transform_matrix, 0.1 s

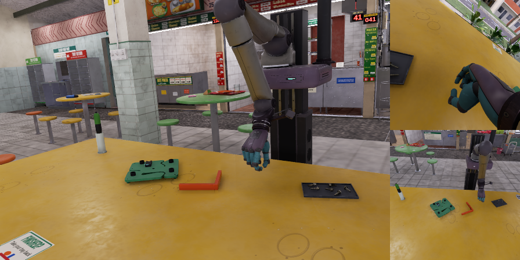R 396 65 44, 0 12 -99, 100 -6 0, 6, tips 18 32 106, 18 63 108, 6 43 74, -10 40 66, -21 40 59. Base. Camera 1306 466 421, -79 -58 -22, -57 81 -8
matrix: 0.058 0.998 0.004 0.396 0.992 -0.058 0.115 0.065 0.115 -0.003 -0.993 0.044; gripper: 0.006; thumb: 0.018 0.032 0.106; index: 0.018 0.063 0.108; middle: 0.006 0.043 0.074; ring: -0.010 0.040 0.066; little: -0.021 0.040 0.059
base: 0.000 0.000 0.000

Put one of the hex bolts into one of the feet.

matrix: -0.020 1.000 0.002 0.394 0.999 0.020 0.029 0.133 0.029 0.002 -1.000 0.039; little: -0.021 0.039 0.059
